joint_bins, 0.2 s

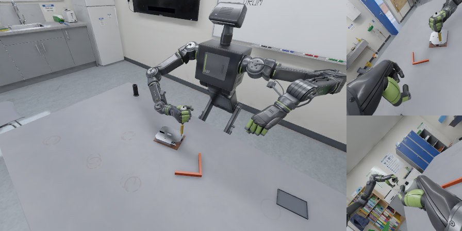R joints 60 29 -87 85 9 42 141, 411 85 216, -63 76 13, 77 61 16, 0, tips 37 65 102, 20 34 73, 5 33 72, -9 30 67, -21 29 64. L joints 37 95 -28 115 104 -60 -9, 401 378 247, -1 -2 -100, -87 50 0, 11, tips 18 -29 107, 18 -65 108, 6 -43 74, -10 -41 66, -21 -39 60. Torso joints 383. Base. Camera 993 422 714, -60 -50 -63, -65 76 2

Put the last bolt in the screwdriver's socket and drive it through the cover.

127 129 128 128 128 128 127 0 128 128 128 128 128 128 128 128 128 128 128 128 128 128 128 128 128 128 128 128 128 128 28 128 128 128 128 128 128 128 128 128 128 128 128 128 128 128 128 128 128 128
